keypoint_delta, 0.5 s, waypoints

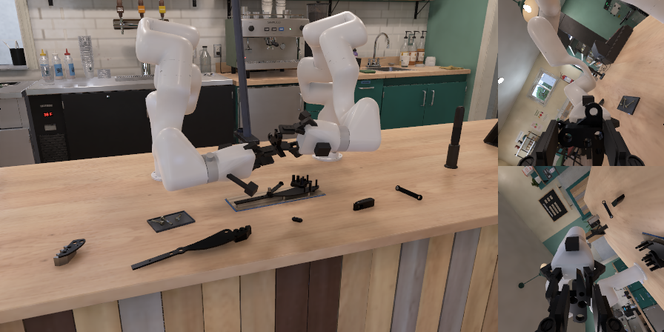R 42 322 1023, 91 -7 41, -17 84 51, 28. L 97 284 1067, -98 -8 -20, -16 87 47, 54. Camera 1268, 0 32 95, 100 1 0

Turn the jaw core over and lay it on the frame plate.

R365425493495625500458617483 L511475544526567510500627484
